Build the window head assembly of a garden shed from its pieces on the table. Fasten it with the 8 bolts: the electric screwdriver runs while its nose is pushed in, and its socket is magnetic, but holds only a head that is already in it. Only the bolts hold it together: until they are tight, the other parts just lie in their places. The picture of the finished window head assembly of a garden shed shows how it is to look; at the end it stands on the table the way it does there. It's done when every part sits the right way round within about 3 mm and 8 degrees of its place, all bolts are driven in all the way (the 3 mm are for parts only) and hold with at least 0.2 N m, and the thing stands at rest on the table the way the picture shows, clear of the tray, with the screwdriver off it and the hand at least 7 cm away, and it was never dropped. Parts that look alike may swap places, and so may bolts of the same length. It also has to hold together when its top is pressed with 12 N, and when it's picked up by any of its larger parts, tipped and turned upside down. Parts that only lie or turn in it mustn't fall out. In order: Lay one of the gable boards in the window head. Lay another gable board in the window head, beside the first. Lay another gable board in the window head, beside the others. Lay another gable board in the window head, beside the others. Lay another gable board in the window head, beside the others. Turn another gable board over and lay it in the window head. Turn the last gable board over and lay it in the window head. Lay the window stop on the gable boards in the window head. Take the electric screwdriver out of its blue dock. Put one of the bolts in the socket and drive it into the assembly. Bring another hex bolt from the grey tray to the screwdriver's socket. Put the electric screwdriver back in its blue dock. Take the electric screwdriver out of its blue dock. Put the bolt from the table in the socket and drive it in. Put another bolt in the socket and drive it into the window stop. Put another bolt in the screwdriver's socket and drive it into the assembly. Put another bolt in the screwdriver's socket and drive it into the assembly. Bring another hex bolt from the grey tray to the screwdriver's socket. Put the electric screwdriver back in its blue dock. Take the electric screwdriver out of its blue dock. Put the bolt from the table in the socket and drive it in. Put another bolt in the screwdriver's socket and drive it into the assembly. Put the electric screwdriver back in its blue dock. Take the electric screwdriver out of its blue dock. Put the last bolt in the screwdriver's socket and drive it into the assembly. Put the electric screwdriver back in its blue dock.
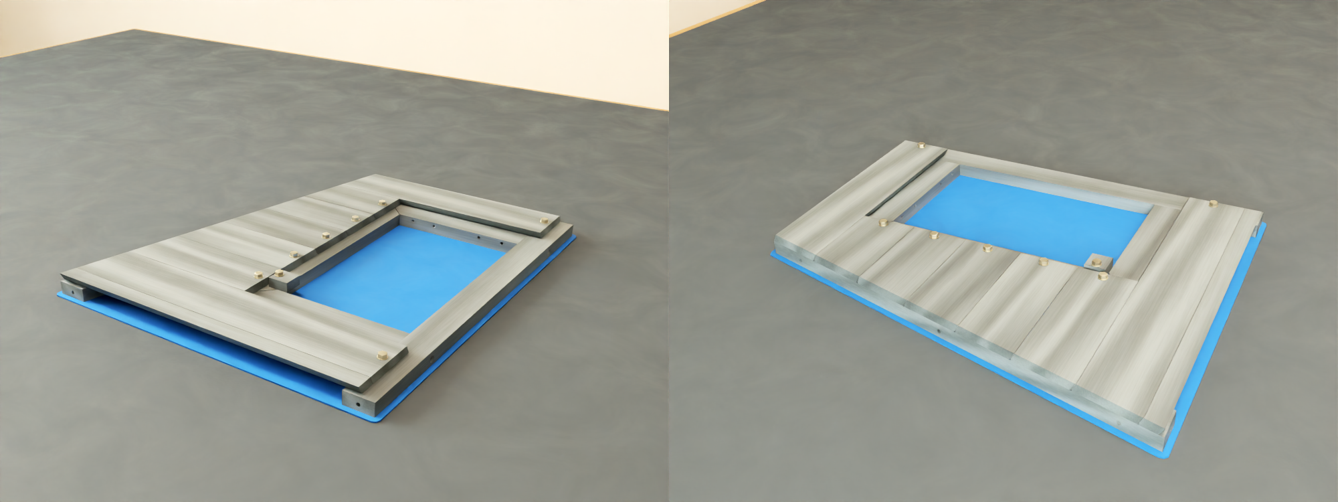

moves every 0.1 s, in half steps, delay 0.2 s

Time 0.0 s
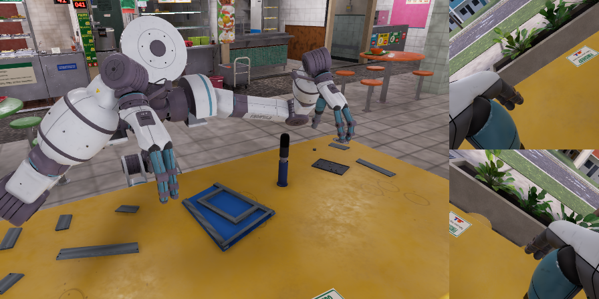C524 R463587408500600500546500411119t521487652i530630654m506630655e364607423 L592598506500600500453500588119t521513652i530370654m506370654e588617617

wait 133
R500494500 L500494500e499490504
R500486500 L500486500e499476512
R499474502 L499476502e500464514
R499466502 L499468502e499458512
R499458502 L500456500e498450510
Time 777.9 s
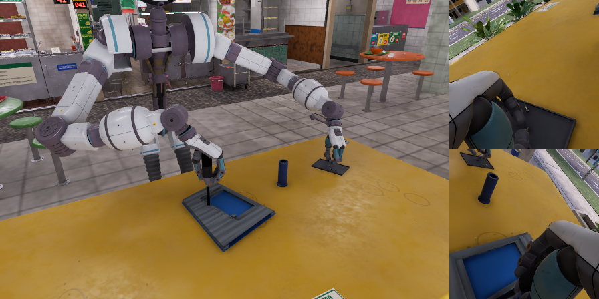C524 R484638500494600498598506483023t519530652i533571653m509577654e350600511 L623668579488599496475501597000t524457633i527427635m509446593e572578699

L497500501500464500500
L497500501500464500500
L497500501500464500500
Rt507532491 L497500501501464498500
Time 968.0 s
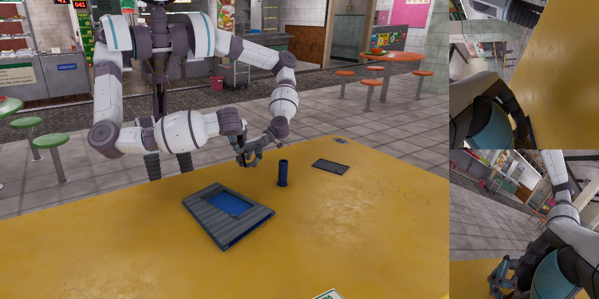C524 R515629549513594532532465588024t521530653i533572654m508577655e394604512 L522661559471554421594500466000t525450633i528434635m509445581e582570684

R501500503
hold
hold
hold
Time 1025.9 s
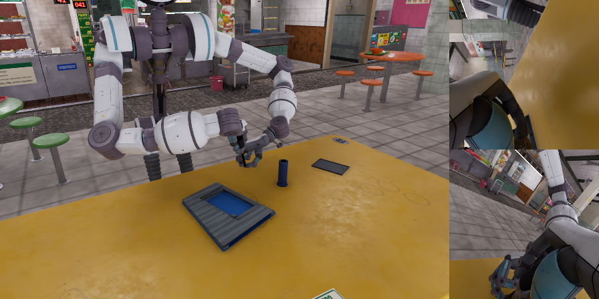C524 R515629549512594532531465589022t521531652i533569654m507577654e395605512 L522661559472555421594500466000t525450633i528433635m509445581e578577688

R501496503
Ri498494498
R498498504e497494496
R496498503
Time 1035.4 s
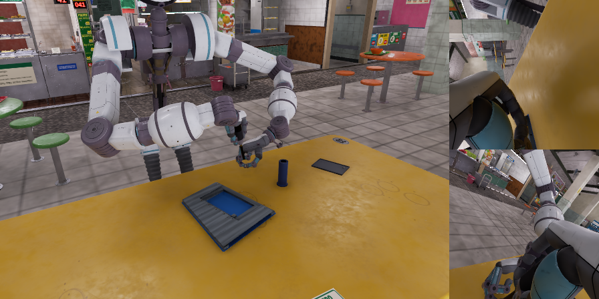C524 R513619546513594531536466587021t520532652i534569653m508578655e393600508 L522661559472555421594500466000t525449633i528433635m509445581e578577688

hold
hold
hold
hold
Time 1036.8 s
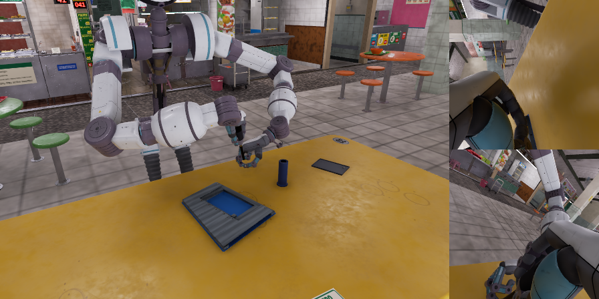C524 R513621546512594531531467589021t520532652i534569653m508578655e394601509 L522661559472555421594500466000t525449633i528433635m509445581e578577688

R505524509
R503518508
R503514508t501530490
R501508507
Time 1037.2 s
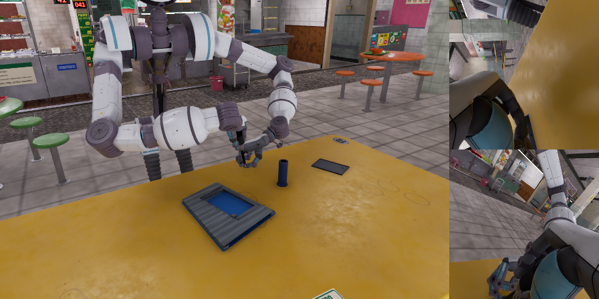C524 R514627548512594530531467589021t520532652i534569653m508578655e394603510 L522661559472555421594500466000t525449633i528433635m509445581e578577688

R497506505
R497504501
R499504497
R502502496
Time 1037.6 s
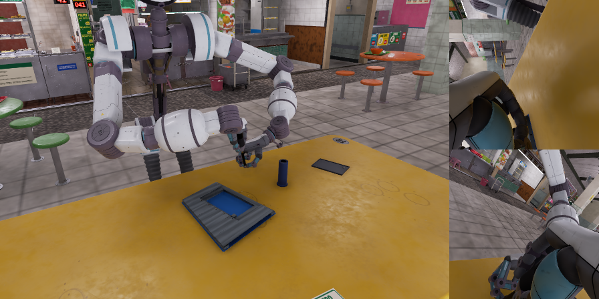C524 R514629549512594530531467589021t520532652i534569653m508578655e394604511 L522661559472555421594500466000t525449633i528433635m509445581e578577688

R504500500
R504498500
R504498500
R504498502
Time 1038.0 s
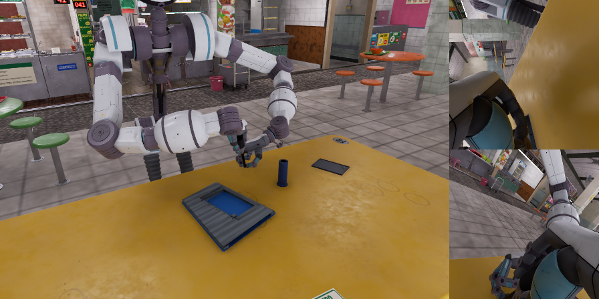C524 R515629549512594531531467589021t520532652i534569653m508578655e395604511 L522661559472555421594500466000t525449633i528433635m509445581e578577688

R501496503
R498496504
R496498503m499478488
R496498503
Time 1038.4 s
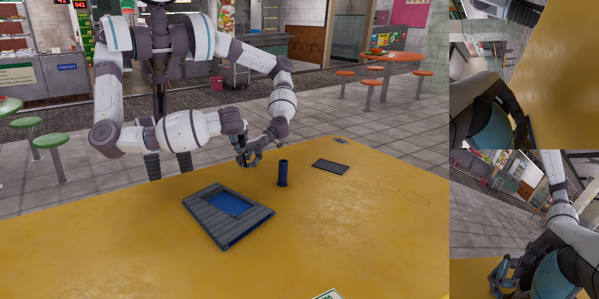C524 R515629549512594530531467589021t520532652i534569653m508578655e395604511 L522661559472555421594500466000t525449633i528433635m509445581e578577688

hold
R497498501t502529491
R496498498m501478489
hold
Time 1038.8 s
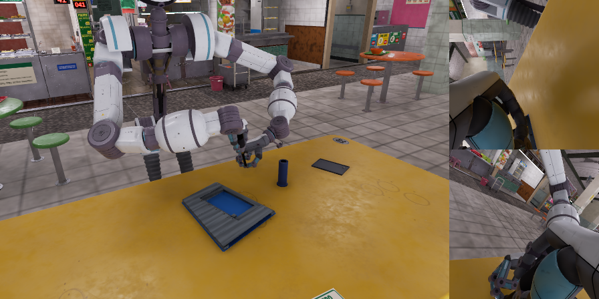C524 R515629550512595530531467589021t520532652i534569653m506577654e395604511 L522661559472555421594500466000t525449633i528433635m509445581e578577688

R499498497
hold
R501498498
R503498499
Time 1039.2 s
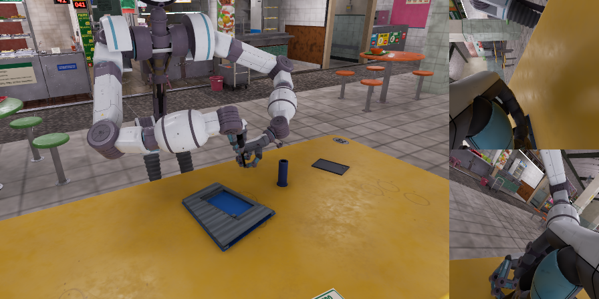C524 R514629549512594530531467589021t521532652i534569653m509577654e394604511 L522661559472555421594500466000t525449633i528433635m509445581e578577688

R503498499
hold
hold
hold
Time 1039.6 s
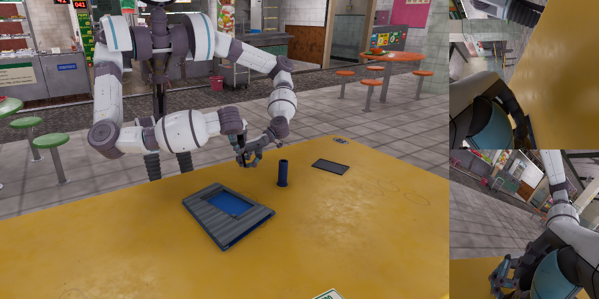C524 R515629549512594530531467589021t521532652i534569653m509577654e395604511 L522661559472555421594500466000t525449633i528433635m509445581e578577688

R499498502
hold
R499496502
hold
R498498499
Rm499478488
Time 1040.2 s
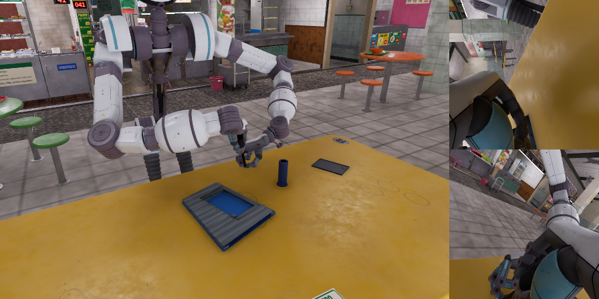C524 R515629549512594530531467589021t521532652i534569653m509577654e395604511 L522661559472555421594500466000t525449633i528433635m509445581e578577688

hold
hold
hold
hold
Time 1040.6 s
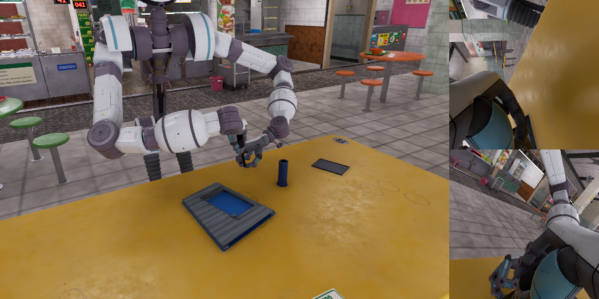C524 R515629549512594530531467589021t521532652i534569653m510578654e395604511 L522661559472555421594500466000t525449633i528433635m509445581e578577688

hold
R499500502
R499502502i498495498
R501500503502512505500
R502500501506526510500e476504500
R502498501508534511500
R502498501506534512500i499494498m498477488
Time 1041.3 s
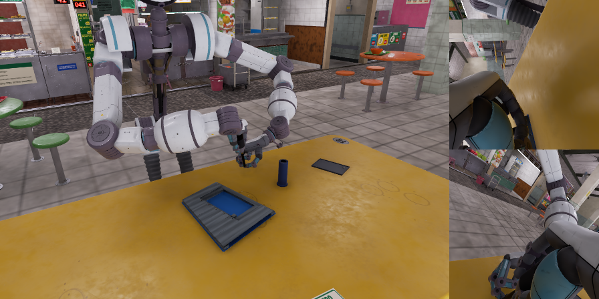C524 R515629550511594531541467585022t521532652i534569653m510578654e392604511 L522661559472555421594500466000t525449633i528433635m509445581e578577688

R504498502506534512500
R504498500506534510500
R503500499508534511500t501530490i498495498
R502498501508534511500
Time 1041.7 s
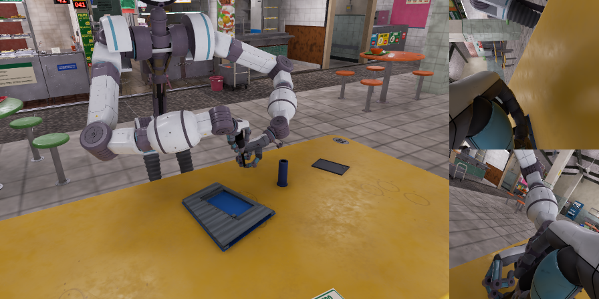C524 R516629550511594533564468570022t521531652i534569653m510578654e386606512 L522661559472555421594500466000t525449633i528433635m509445581e578577688

R502498501506534512500
R502500501506534512500e470500497
R502500501506534510500
R500500500506534510500
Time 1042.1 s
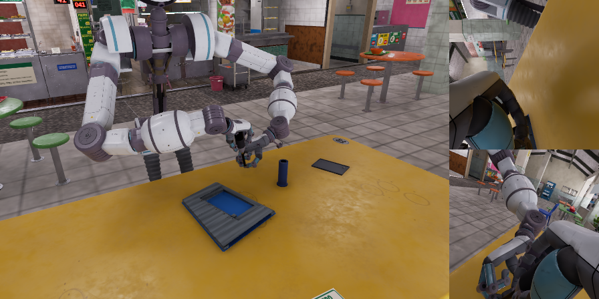C524 R516629550510593535582472549022t521531652i534569653m510578654e380606512 L522661559472555421594500466000t525449633i528433635m509445581e578577688

R500500500506534512500
R500500500506534512500
R500500500506534512500
R501500498506534512500
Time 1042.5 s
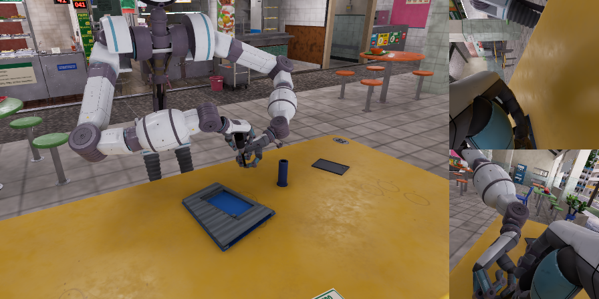C524 R516629550512592537595479522022t521532652i534569653m510578654e376607512 L522661559472555421594500466000t525450633i528433635m509445581e578577688

R501500498506534512500
R501500498506534512500
R500500500504528511500
R500500500501520507500
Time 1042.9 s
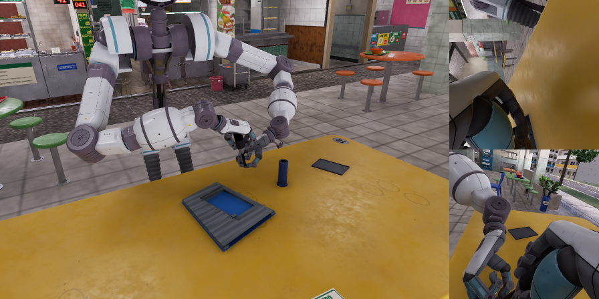C524 R517629549513591539599486499022t521532652i534569653m510578654e373609514 L522661559472555421594500466000t526449633i528433635m509445581e578577688

R501500503498502499500t502530490
R499500502495484496500
R500500500495484496500e501486489
R500500500i499495498
